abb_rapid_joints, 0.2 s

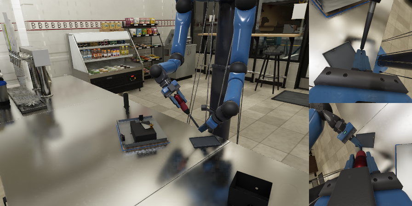R joints -24 17 78 42 -91 -39, 447 108 201, -24 63 -74, 84 -25 -49, 36. L joints 25 1 72 39 -93 80, 386 205 61, 1 -68 -73, -94 -25 22, 2. Torso joints 811. Base. Camera 1234 821 597, -60 -72 -35, -76 65 -3
T_ROB_R: MoveAbsJ [-23.6,16.6,77.8,42.3,-91.5,-38.6], vmax, fine, tool0;
T_ROB_R: g_MoveTo 35.8;
T_ROB_L: MoveAbsJ [25.0,0.6,72.4,38.5,-92.7,79.7], vmax, fine, tool0;
T_ROB_L: g_MoveTo 1.8;
Set_torso [811.2];
Set_base [0.0,0.0,0.0];

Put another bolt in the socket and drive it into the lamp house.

T_ROB_R: MoveAbsJ [-23.2,17.5,75.7,44.1,-92.3,-53.4], vmax, fine, tool0;
T_ROB_R: g_MoveTo 0.4;
T_ROB_L: MoveAbsJ [25.0,0.6,72.4,38.9,-92.9,79.7], vmax, fine, tool0;
T_ROB_L: g_MoveTo 0.0;
Set_base [0.0,-0.2,0.0];
